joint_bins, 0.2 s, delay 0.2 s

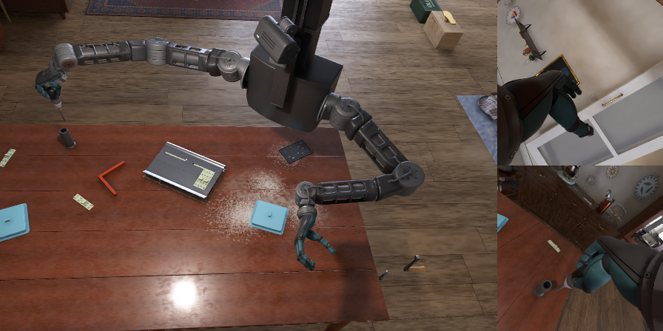R joints 64 81 -47 54 56 -69 28, 464 -854 305, -2 -5 -100, 53 -84 3, 24, tips 16 29 123, 20 64 124, 4 71 124, -12 64 122. L joints 80 67 -92 125 -10 -86 7, 577 390 352, 42 91 0, -91 42 0, 75, tips 15 -2 125, 21 -92 126, 4 -92 125, -12 -92 122. Torso joints 412. Base. Camera 1118 331 1419, -55 -23 -80, -48 87 8

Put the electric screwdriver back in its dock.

128 128 128 128 128 128 128 23 128 128 128 128 128 128 128 128 128 129 130 128 128 128 128 128 128 128 128 199 128 128 128 128 128 128 128 128 128 128 128 128 128 128 128 128
